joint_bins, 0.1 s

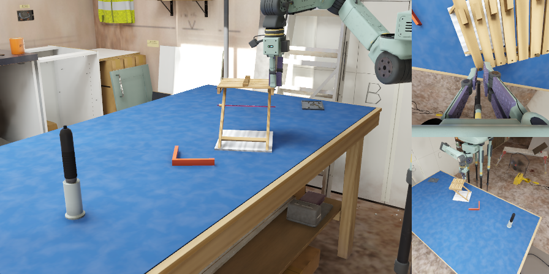R joints 35 124 -79 114 -53 86 71, 563 211 225, -4 0 -100, 18 -98 0, 12. Torso joints 616. Base. Camera -122 1554 529, 56 -77 -32, -81 -58 -1

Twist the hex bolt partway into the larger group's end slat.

128 127 129 128 127 128 124 43 128 128 128 128
